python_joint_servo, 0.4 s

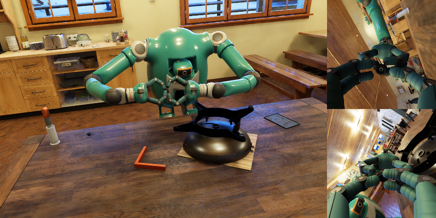R joints 46 67 -26 96 158 -61 63, 476 -152 262, 0 100 0, 50 0 -87, 5, tips 0 -11 129, 12 10 130, -12 11 130. L joints 69 33 -50 92 -33 30 65, 478 -153 260, -4 -99 11, 50 -12 -86, 27, tips 0 23 129, 12 -22 131, -12 -21 131. Torso joints 435. Base. Camera 1452 -291 614, -91 11 -41, 15 99 -8
right.servo_j([0.797, 1.161, -0.446, 1.683, 2.757, -1.060, 1.107])
right.gripper.move(0.005)
right.move_thumb(0.000, -0.011, 0.129)
right.move_index(0.012, 0.010, 0.130)
right.move_middle(-0.012, 0.011, 0.130)
left.servo_j([1.207, 0.572, -0.879, 1.597, -0.583, 0.525, 1.136])
left.gripper.move(0.027)
left.move_thumb(0.000, 0.023, 0.129)
left.move_index(0.012, -0.022, 0.131)
left.move_middle(-0.012, -0.021, 0.131)
torso.move(0.435)
base.move(0.000, 0.000, 0.000)

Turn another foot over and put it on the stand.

right.gripper.move(0.000)
right.move_thumb(0.000, -0.008, 0.127)
right.move_index(0.012, 0.008, 0.130)
right.move_middle(-0.012, 0.009, 0.129)
left.servo_j([1.215, 0.558, -0.885, 1.586, -0.585, 0.519, 1.135])
left.gripper.move(0.021)
left.move_thumb(0.000, 0.018, 0.128)
left.move_index(0.012, -0.018, 0.130)
left.move_middle(-0.012, -0.018, 0.130)
